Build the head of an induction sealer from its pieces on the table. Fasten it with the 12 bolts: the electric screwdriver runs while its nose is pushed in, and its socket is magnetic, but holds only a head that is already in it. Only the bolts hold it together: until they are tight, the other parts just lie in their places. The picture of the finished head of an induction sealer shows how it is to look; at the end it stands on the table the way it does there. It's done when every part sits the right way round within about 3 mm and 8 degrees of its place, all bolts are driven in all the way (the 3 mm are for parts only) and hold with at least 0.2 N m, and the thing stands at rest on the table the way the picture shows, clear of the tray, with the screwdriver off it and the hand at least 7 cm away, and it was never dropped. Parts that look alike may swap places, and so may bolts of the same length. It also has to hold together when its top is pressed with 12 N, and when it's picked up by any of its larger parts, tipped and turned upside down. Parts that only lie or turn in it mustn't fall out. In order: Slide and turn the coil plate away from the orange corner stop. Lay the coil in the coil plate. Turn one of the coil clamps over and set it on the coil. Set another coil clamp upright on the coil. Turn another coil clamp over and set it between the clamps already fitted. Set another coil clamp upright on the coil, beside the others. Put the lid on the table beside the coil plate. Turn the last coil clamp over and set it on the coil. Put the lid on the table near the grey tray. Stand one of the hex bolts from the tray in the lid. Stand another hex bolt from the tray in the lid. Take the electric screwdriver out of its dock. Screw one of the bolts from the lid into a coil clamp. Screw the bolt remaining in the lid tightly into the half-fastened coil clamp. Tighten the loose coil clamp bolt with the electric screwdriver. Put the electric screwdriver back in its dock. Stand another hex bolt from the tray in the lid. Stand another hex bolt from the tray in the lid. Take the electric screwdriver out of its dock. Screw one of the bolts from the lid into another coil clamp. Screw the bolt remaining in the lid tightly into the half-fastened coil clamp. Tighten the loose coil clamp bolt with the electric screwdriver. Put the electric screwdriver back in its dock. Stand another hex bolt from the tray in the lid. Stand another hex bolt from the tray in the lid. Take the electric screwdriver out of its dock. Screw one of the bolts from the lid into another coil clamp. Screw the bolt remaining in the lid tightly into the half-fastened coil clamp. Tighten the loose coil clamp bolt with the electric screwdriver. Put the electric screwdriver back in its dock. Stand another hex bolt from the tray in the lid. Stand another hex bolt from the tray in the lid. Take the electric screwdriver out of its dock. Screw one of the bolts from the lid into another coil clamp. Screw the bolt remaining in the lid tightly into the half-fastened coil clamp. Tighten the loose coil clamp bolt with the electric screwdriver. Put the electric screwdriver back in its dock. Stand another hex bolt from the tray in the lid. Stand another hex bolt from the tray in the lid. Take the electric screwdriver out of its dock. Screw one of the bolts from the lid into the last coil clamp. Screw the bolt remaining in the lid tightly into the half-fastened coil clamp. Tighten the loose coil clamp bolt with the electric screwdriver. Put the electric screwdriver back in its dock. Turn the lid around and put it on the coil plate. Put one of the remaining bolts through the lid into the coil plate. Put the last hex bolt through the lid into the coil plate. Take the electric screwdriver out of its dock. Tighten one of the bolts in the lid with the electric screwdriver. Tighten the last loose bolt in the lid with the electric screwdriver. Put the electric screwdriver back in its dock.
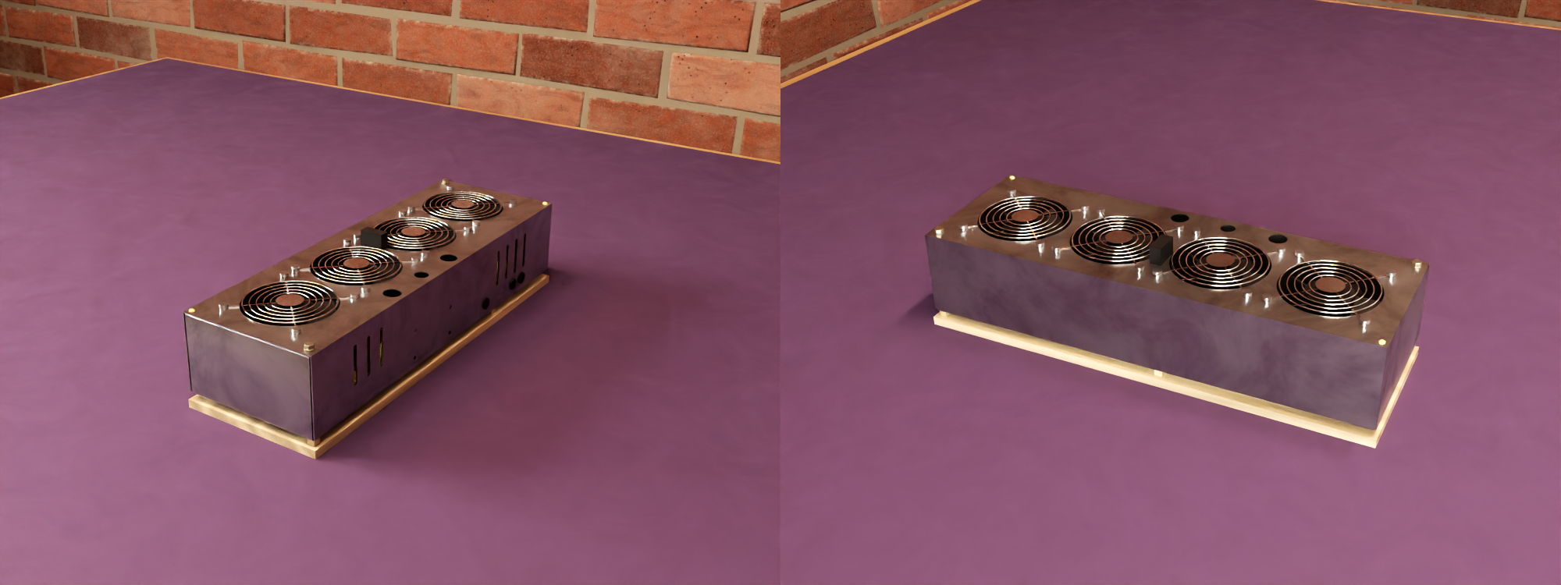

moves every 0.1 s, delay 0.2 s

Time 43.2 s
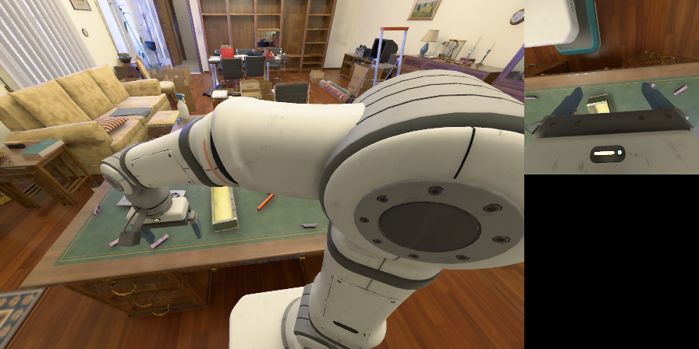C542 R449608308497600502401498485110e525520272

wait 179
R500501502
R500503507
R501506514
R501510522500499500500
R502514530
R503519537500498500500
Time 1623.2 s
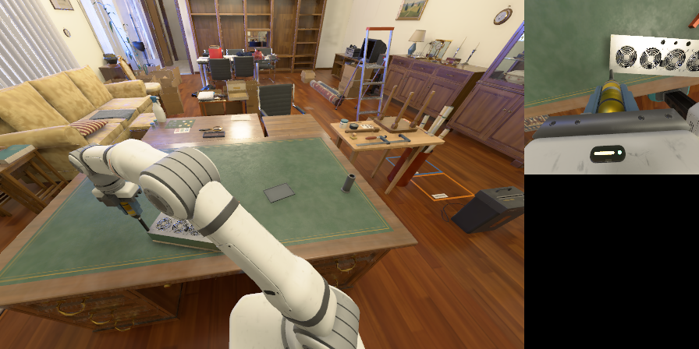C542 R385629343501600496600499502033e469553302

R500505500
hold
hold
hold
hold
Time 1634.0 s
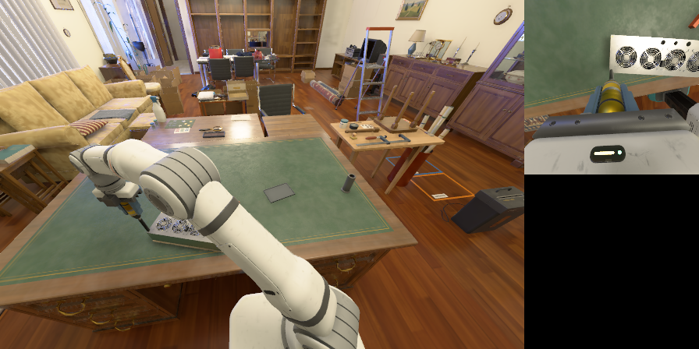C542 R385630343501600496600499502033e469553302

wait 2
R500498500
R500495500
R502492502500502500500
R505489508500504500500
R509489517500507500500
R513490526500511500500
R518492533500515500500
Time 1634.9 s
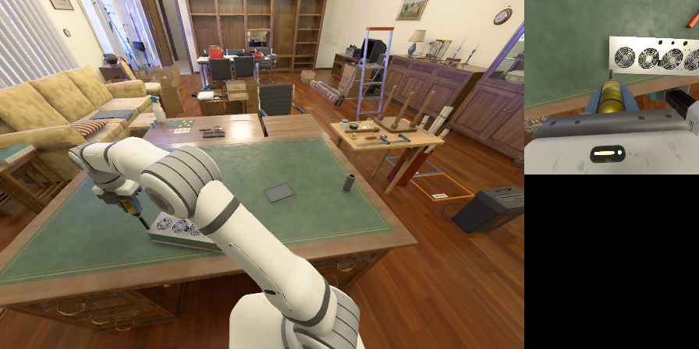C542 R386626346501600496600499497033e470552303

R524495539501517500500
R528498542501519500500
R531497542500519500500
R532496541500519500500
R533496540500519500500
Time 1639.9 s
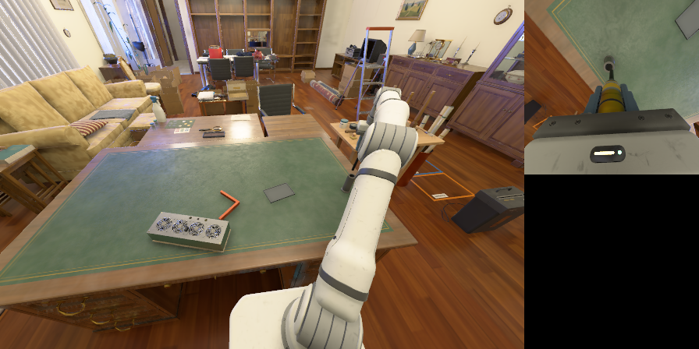C542 R620613417499600505405497531033e572557336

hold
hold
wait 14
R499501500
R499504500
R499510499
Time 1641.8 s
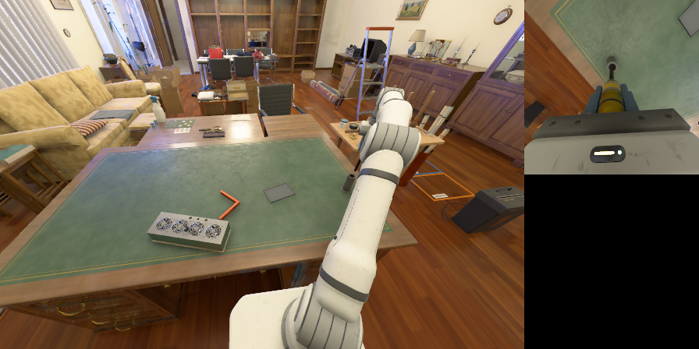C542 R621614416499600505406498533033e573556335

R499515499
R499519499
R499522499
R499525499
R500528500
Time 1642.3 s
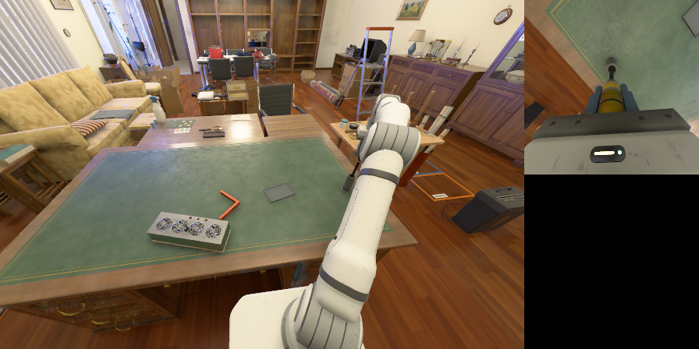C542 R621622416499600505406498533033e573556336

R499531501
R499532500
R499529499
R500524499
R500518500
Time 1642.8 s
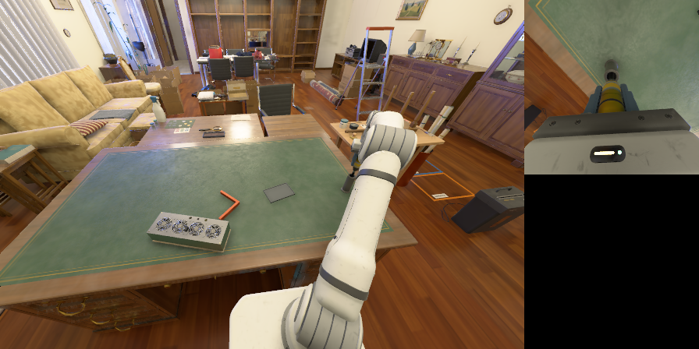C542 R620638416500600505406498533033e574560338

R500512499
R500506499
R500504500500500501522
hold
hold
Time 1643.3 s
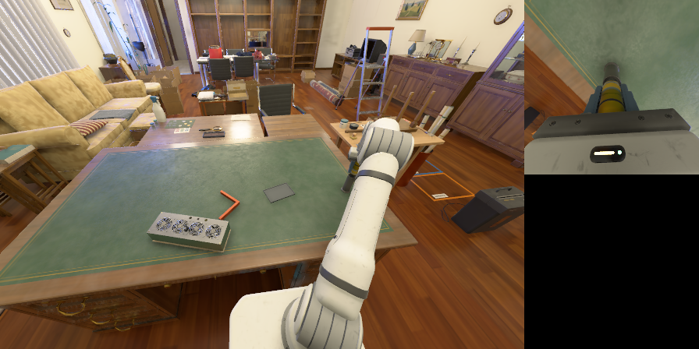C542 R620646416499600505406498533033e575562339

hold
hold
hold
hold
hold
hold
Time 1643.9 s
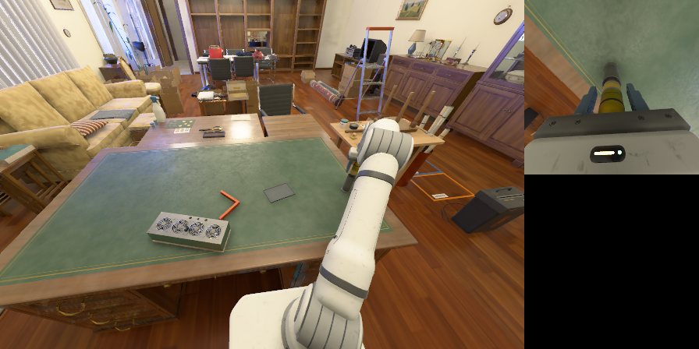C542 R621647417499600505406497533055e575562339

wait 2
R500498500500500500525
R500494500
R500486500
R500478501
R500472501
R500467500
R499464499
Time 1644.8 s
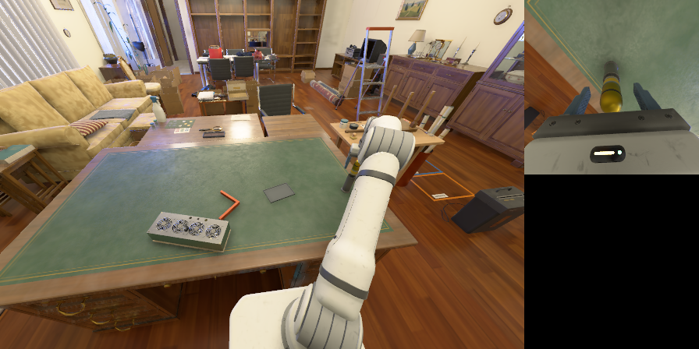C542 R621638417499600505406497533080e574560338

R499463500
R499465501
R500470500
R500476499
R501483499
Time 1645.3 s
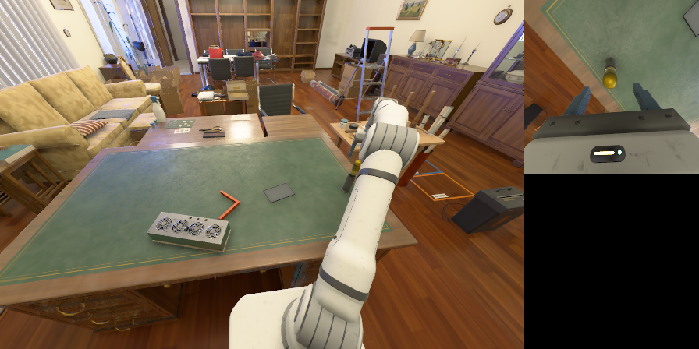C542 R620621417499600505406497533080e573557336

R500491500
R500497500
hold
hold
hold
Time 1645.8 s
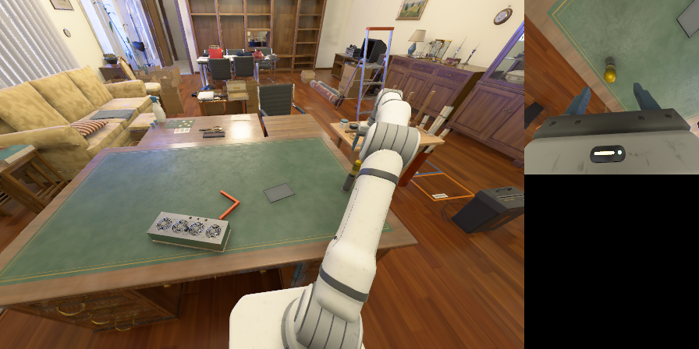C542 R620615417499600505406497533080e573556336

hold
hold
hold
hold
hold
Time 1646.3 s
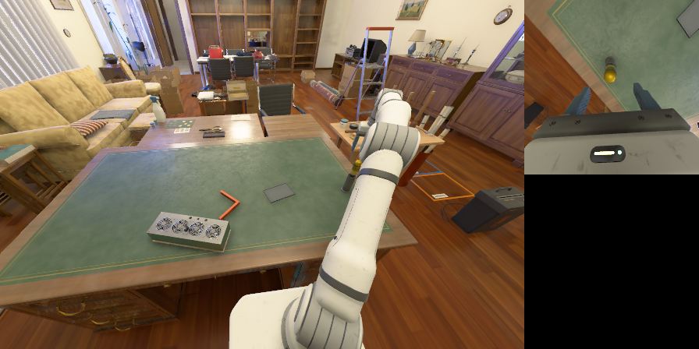C542 R620615417499600505406497533080e573556336

hold
hold
hold
hold
hold
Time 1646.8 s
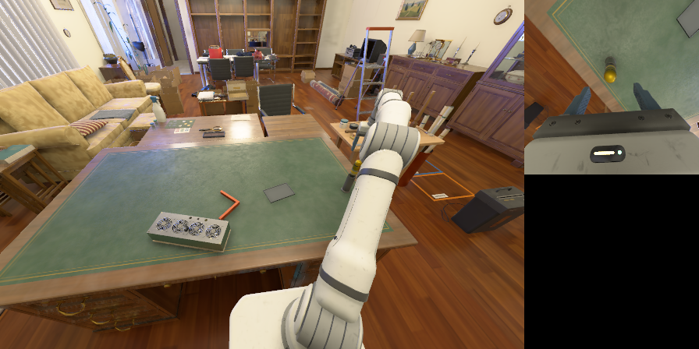C542 R620615417499600505406497533080e573556336

done
